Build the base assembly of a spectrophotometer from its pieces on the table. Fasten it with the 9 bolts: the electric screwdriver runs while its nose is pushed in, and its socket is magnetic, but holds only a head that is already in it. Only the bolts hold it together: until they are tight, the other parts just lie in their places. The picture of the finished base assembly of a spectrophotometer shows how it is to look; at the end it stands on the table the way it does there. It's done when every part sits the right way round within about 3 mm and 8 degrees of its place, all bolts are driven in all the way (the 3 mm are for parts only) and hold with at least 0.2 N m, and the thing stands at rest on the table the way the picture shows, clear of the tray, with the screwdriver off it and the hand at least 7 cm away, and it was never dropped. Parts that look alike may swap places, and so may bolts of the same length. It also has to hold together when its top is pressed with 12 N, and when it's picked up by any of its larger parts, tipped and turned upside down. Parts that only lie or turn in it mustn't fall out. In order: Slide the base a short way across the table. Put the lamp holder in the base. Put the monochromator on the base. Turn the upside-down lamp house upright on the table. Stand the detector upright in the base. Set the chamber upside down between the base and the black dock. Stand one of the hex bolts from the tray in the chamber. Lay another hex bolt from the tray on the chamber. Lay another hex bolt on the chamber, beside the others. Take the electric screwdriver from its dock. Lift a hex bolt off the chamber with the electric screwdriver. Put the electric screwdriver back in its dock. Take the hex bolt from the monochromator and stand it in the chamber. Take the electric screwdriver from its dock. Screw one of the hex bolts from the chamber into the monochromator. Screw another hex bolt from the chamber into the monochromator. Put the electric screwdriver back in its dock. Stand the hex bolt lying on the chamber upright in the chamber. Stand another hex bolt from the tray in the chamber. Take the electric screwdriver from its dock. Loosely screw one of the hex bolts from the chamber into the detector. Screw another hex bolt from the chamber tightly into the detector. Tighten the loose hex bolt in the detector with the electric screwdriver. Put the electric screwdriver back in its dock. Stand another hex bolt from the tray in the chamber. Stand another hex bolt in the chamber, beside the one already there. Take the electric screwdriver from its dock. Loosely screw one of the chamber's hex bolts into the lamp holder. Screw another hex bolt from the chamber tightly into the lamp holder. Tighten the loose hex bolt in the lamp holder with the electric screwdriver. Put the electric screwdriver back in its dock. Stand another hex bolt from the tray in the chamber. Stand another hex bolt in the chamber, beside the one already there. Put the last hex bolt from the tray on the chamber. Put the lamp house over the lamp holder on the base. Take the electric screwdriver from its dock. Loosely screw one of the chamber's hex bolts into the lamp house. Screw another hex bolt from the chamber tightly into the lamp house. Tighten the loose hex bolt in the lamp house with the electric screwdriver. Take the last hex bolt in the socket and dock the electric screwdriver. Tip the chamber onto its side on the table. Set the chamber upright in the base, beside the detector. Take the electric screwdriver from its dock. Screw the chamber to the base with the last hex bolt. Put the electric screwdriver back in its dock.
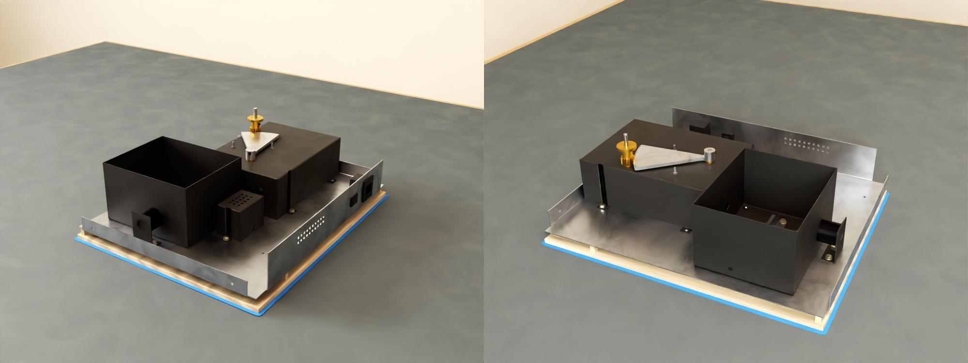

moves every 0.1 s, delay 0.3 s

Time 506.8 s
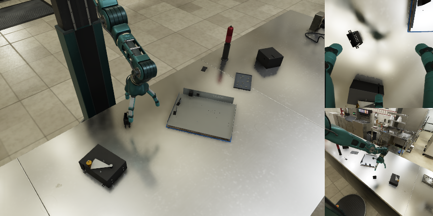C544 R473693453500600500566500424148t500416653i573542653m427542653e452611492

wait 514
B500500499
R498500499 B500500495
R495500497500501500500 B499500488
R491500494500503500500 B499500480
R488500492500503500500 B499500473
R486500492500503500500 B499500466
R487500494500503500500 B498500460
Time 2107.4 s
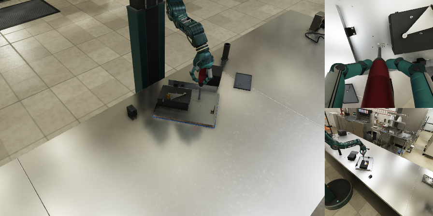C544 R549695503502600499443502582028t500478652i520512651m481511652e519642581

Rt502524487i463489477m532492482
Rt502524487i463489477m532492482
Rt502524487i463489477m532492482
Rt502524487i463489477m532492482
Rt502524487i463489477m532492482
Rt502524487i463489477m532492482
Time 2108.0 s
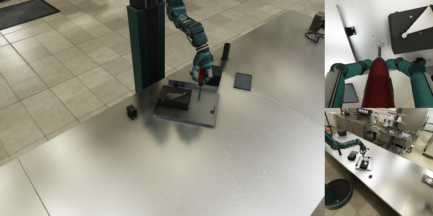C544 R549695504502600500443502582028t500478652i520512651m481511652e519642582

Rt502524487i463489477m532492482
Rt502524487i463489477m532492482
Rt502524487i463489477m532492482
Rt502524487i463489477m532492482
R500501500t502524487i463489477m532492482
R500503500t502524487i463489477m532492482
R500505500t502524487i463489477m532492482
Rt502524487i463489477m532492482
Rt502524487i464489478m532492482
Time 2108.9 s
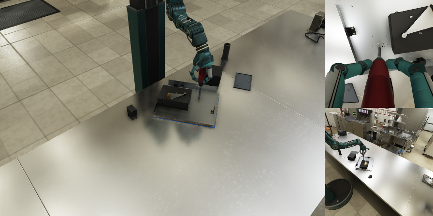C544 R549695504502600499443502582028t500478652i520512651m481511652e519642582

R501504500t502524487i464489478m532492482
Rt502524487i463489477m532492482
Rt502524487i464489478m532492482
Rt502524487i464489478m532492482
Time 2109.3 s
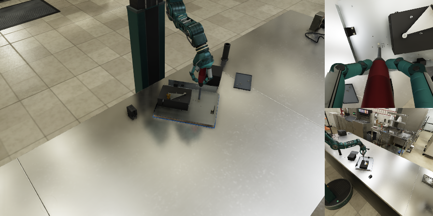C544 R549695504502600499443502582028t500478652i520512651m481511652e519642581

R500504500t502524487i464489478m532492482
Rt502524487i463489477m532492482
Rt502524487i463489477m532492482
Rt502524487i464489478m532492482
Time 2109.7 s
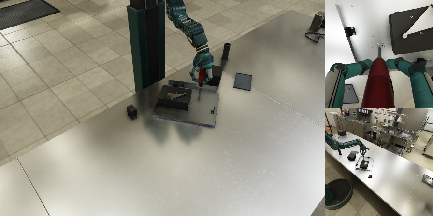C544 R549696503502600499443502582028t500478652i520512651m481511652e519642581

Rt502524487i464489478m532492482
Rt502524487i464489478m532492482
Rt502524487i463489477m532492482
Rt502524487i463489477m532492482
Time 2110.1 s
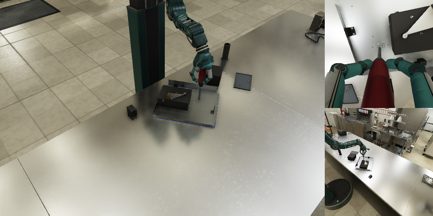C544 R549696503502600499443502582028t500478652i520512651m481511652e519642581

Rt502524487i464489478m532492482
Rt502524487i464489478m532492482
Rt502524487i464489478m532492482
Rt502524487i463489477m532492482
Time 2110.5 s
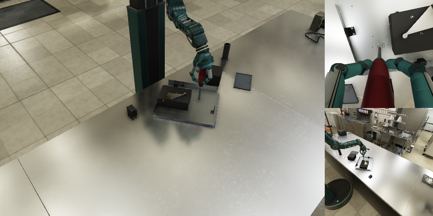C544 R549696503502600500443502582028t500478652i520512651m481511652e519642581

R500503501500501500500t502524487i464489478m532492482
Rt502524487i464489478m532492482
R500504500t502524487i464489478m532492482
Rt502524487i464489478m532492482
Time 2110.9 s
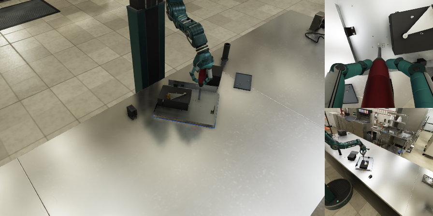C544 R549696503502600499443502582028t500478652i520512651m481511652e519642581

Rt502524487i464489478m532492482
Rt502524487i464489477m532492482
Rt502524487i464489477m532492482
Rt502524487i464489478m532492482
